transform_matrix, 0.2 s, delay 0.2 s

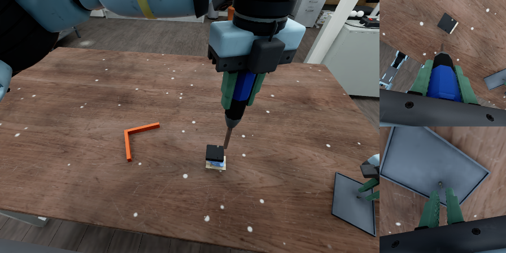R 451 -454 791, 2 -9 -100, 94 33 -1, 12. L 457 -41 1070, 0 0 -100, 36 -93 0, 33. Base. Head 8 48. Camera 207 11 1264, 66 9 -74, 14 -99 0
right matrix: -0.329 0.944 0.025 0.451 0.940 0.330 -0.088 -0.454 -0.091 -0.006 -0.996 0.791; gripper: 0.012
left matrix: 0.934 0.356 0.002 0.457 0.356 -0.934 0.001 -0.041 0.002 0.000 -1.000 1.070; gripper: 0.033
base: 0.000 0.000 0.000
head: 0.138 0.839

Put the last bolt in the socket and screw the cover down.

right matrix: -0.275 0.961 0.024 0.450 0.957 0.276 -0.088 -0.454 -0.091 -0.001 -0.996 0.781; gripper: 0.008
left matrix: 0.934 0.356 0.002 0.456 0.356 -0.934 0.001 -0.041 0.002 0.000 -1.000 1.071; gripper: 0.000
